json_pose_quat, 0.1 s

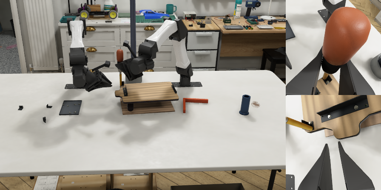R 316 -127 129, -29 63 -72, 95 9 -30, 16. L 244 -80 207, -55 -70 -45, -79 61 3, 29. Camera 1876 -40 835, -90 5 -44, 5 100 0
{"right": {"position": [0.316, -0.127, 0.129], "rotation": [0.351, -0.661, -0.651, -0.125], "gripper": 0.016}, "left": {"position": [0.244, -0.080, 0.207], "rotation": [0.476, 0.383, -0.760, 0.222], "gripper": 0.029}}

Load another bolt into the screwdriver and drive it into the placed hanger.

{"right": {"position": [0.316, -0.127, 0.128], "rotation": [0.351, -0.662, -0.650, -0.125]}, "left": {"gripper": 0.019}}
